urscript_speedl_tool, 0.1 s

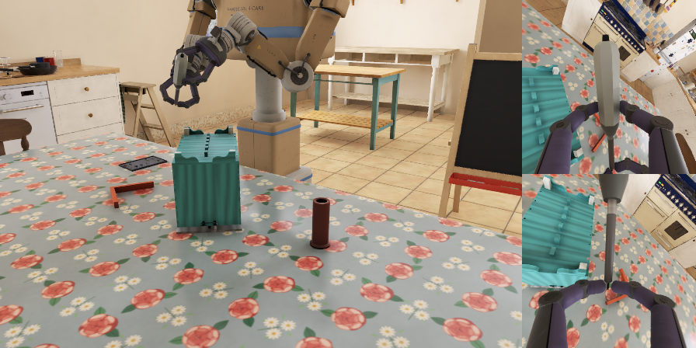R -257 230 1266, -23 68 -70, -94 -35 -3, 6, tips 0 -12 130, 0 10 130. L -213 130 1164, -67 48 -56, -71 -63 30, 23, tips 0 20 145, 0 -20 146. Base. Camera 494, 0 33 94, 100 1 0

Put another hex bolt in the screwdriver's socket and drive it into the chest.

speedl(in_tool([-0.062, 0.002, -0.004, 0.06, -0.16, -0.04]), a=5) # right
rq_move(240) # right
set_thumb([0.000, 0.000, 0.000]) # right
set_index([0.000, 0.000, 0.000]) # right
speedl(in_tool([0.050, -0.003, -0.006, -0.01, 0.05, 0.05]), a=5) # left
rq_move(239) # left
set_thumb([0.000, 0.000, 0.000]) # left
set_index([0.000, 0.000, 0.000]) # left
set_base([0.000, 0.000, 0.00])
